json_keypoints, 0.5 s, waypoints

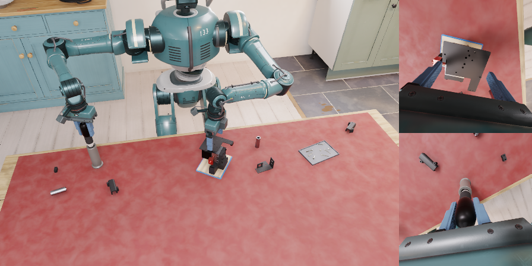R 351 -450 189, 0 1 -100, -34 -94 0, 34. L 418 52 127, 0 0 -100, -82 57 0, 97. Base. Camera 1341 -159 1029, -73 12 -68, 17 99 -1
{"right": {"points": [351.3, -451.1, 308.8, 359.9, -425.0, 188.9, 341.6, -475.9, 188.7]}, "left": {"points": [418.4, 51.2, 247.0, 370.2, 84.9, 127.1, 466.7, 18.3, 126.9]}, "base": [0.0, 0.0, 0.000]}

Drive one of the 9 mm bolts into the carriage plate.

{"right": {"points": [350.4, -451.1, 391.9, 353.6, -441.0, 271.9, 346.7, -460.0, 271.8]}, "left": {"points": [418.1, 51.5, 247.2, 369.8, 85.3, 127.3, 466.7, 18.4, 127.2]}}
